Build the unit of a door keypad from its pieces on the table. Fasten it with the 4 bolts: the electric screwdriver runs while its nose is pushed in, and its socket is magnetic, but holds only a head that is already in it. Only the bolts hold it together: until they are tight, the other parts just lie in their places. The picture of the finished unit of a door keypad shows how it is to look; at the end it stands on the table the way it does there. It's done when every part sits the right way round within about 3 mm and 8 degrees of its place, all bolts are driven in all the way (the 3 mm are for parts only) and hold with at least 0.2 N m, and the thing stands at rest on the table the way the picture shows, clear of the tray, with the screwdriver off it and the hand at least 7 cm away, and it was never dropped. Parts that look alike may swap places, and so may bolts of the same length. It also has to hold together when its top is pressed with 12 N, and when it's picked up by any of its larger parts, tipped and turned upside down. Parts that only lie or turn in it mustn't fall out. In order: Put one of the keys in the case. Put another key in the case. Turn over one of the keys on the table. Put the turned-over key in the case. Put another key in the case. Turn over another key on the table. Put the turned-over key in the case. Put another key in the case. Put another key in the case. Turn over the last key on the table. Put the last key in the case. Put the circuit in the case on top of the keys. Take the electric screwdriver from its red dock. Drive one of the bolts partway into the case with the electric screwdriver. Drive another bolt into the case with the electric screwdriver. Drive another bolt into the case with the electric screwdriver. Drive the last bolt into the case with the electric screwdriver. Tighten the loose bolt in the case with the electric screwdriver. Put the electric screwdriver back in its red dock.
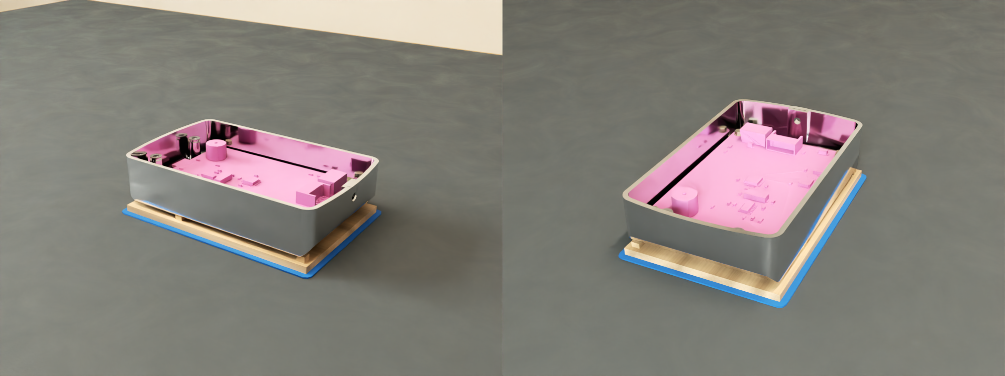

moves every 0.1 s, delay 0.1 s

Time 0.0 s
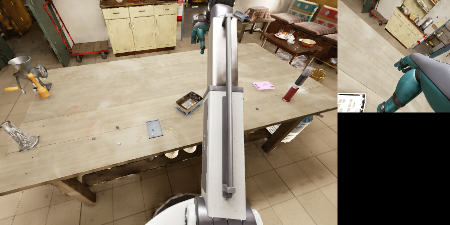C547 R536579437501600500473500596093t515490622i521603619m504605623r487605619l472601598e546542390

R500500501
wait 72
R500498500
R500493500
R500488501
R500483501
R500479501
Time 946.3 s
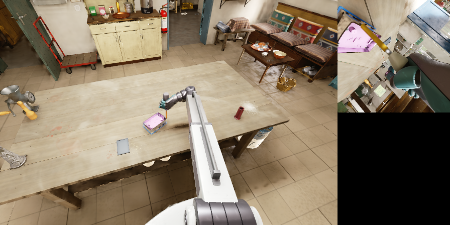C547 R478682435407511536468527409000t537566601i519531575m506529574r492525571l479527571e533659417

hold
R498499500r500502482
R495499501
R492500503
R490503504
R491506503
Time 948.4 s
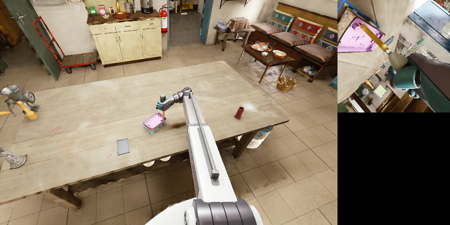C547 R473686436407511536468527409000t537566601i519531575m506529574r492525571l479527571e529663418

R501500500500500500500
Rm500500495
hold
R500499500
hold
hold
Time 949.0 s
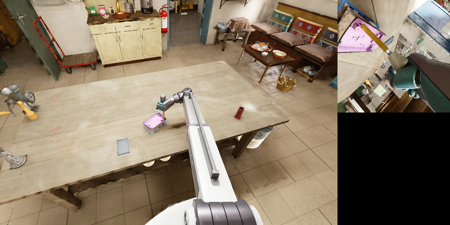C547 R473686436407511536468527409000t537566601i519531575m506529574r492525571l479527571e529663418

hold
Ri501500480r501502482
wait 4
Rr500502482
hold
hold
hold
Ri500500479
hold
Rr499502482
hold
hold
hold
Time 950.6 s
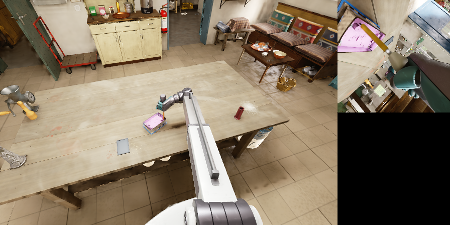C547 R473686436407511536468527409000t537566601i519531575m506529574r491525571l479527571e529663418

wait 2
R500501501
R500503501
R500505500r500502482
R501506500
R501506500
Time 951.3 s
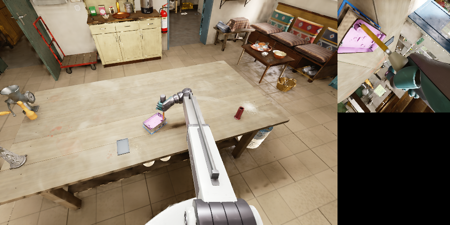C547 R473688436407511536468527409000t537566601i519531575m506529574r492525571l479527571e529665418

R501505500
R501503499
R501502499
R501501500
hold
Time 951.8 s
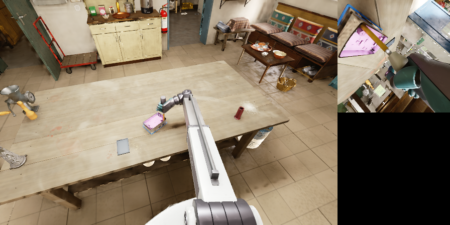C547 R474690436407511536468527409000t537566601i519531575m506529574r492525571l479527571e529667418

R500500500i500500480m499500495
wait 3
Rm500500495
hold
R501500500m501500495r501502482
R501501500
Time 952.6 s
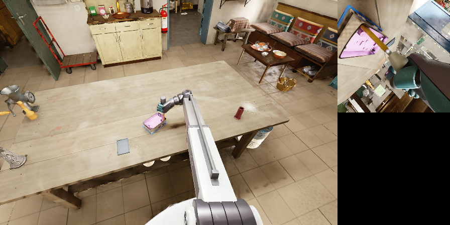C547 R474690436407511536468527409000t537566601i519531575m505529574r492525571l479527571e529667418

R501502500
R500503500
R500503500500500500500
R500503500r500502482
R501503501
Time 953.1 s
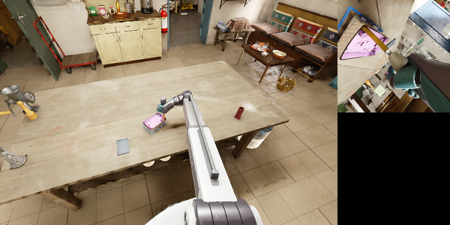C547 R474691436407510536468528409000t537566601i519531575m506529574r492525571l479527571e529668418

R500502501500500501500
hold
R500502500
R500503501
hold
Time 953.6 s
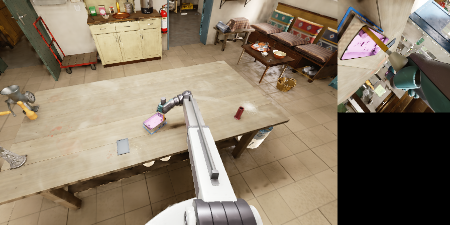C547 R474692436407510536468527409000t537566601i519531575m506529574r492525571l479527571e529669418

hold
Rr499502482
hold
hold
R500503500
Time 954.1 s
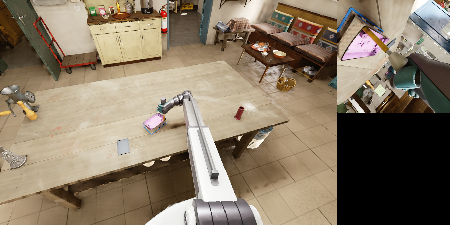C547 R474692436407510536468527409000t537566601i519531575m506529574r491525571l479527571e529669418

hold
hold
Rr500502482
hold
hold
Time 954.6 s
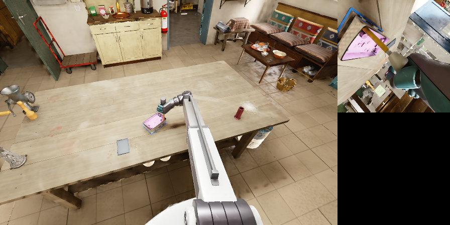C547 R474692436407510536468527409000t537566601i519531575m506529574r491525571l479527571e529669418

hold
R500503501t497509495
hold
hold
Rr501502482
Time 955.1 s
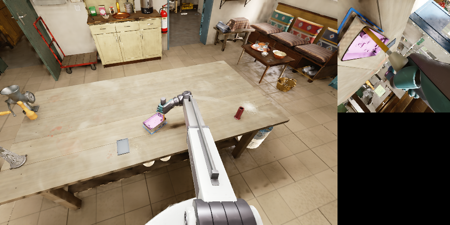C547 R474692436407510536468527409000t537565602i519531575m506529574r492525571l479527571e529669418

hold
Rm500500495
hold
R501503500
hold
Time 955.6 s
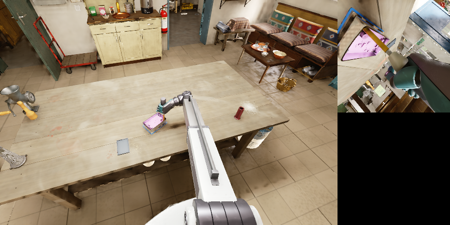C547 R474692436407510536468527409000t537565602i519531575m506529574r492525571l479527571e529669418

Rr500502482
hold
R500503501
hold
hold
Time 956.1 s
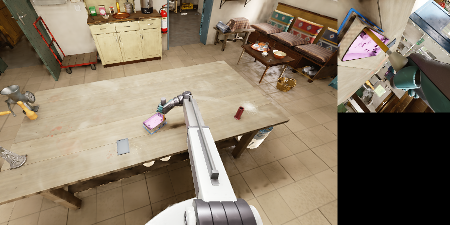C547 R474693436407510536468527409000t537565602i519531575m506529574r492525571l479527571e529669418

hold
hold
hold
hold
R500503500
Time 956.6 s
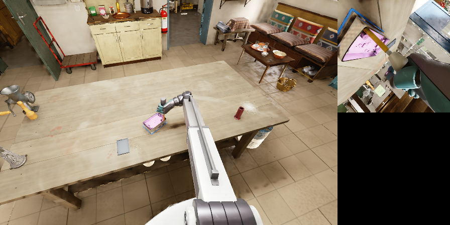C547 R474693436407510536468527409000t537565602i519531575m505529574r492525571l479527571e529669418

hold
hold
Rr499502482
hold
R501503501
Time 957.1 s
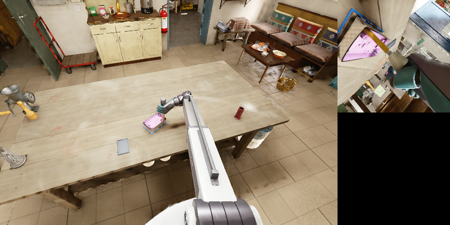C547 R474693436407510536468527409000t537565602i519531575m505529574r492525571l479527571e529669418

Rl502500475
hold
Rr500502482
Rl503501475
hold
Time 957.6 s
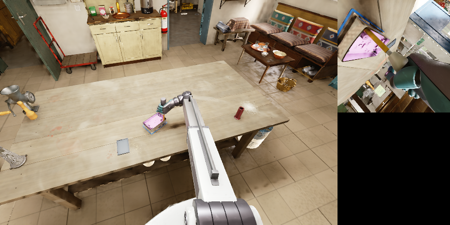C547 R474693436407510536468527409000t537565602i519531575m505529574r492525571l479527571e529670418

hold
hold
Rl503501475
Rr501502482
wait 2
Rl504501475
hold
R500502500
R500500500500500500500r500502482
R500499501i501500480l503501475
R500498501499500499500
R501498501
R501497500
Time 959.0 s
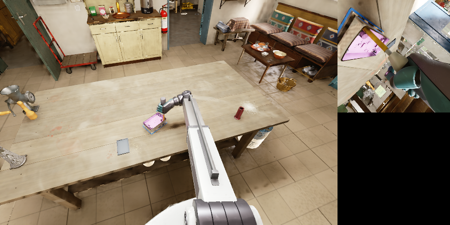C547 R473692436407512536468527409000t537565602i519531575m505529574r492525571l479527571e529668418

R501495500
R500494500m500500494
R500494500
R500494500
R500491500
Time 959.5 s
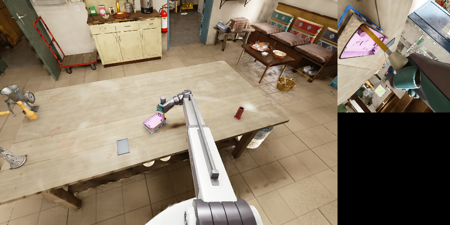C547 R473690436407511536468527409000t537565602i519531575m505529574r492525571l480527571e529667418

R500489499
R501487499i500500479
R503487499
R507489499
R511491498500500500500r499502482
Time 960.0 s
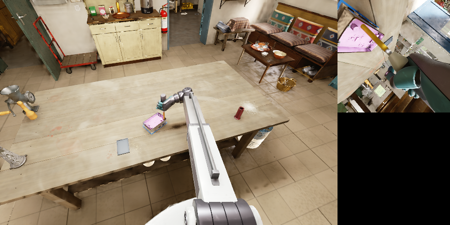C547 R475684436407511536468527409000t537565602i519531575m505529574r492525571l480527571e530661417

R512494498
R511497498
R507499499
hold
Rr500502482
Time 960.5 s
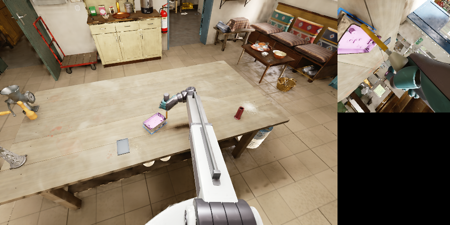C547 R479683435407511536468527409000t537565602i519531575m505529574r491525571l479527571e533660416

Rl502500475
hold
hold
Rl503501475
hold
Ri500500480m500500495
hold
hold
Rl503501475
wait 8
Rr501502482
hold
hold
hold
Rr500502482
hold
hold
Rt498510494
hold
Rl504501475
hold
hold
Rr499502482l503501475
hold
hold
R497497498
R492494494500499499500t497510493
R483490487500497499500m501500495
R473488479500495499500
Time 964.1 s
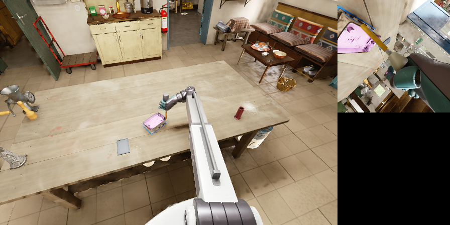C547 R477681433407511535469527409000t537565602i519531575m505529574r491525571l480527571e530658415

R465490473500493499500
R461494469500492499500r500502482
R462501471499493499500
R466508475499493499500t496509494m500500495
R476514482500495499500l502500475
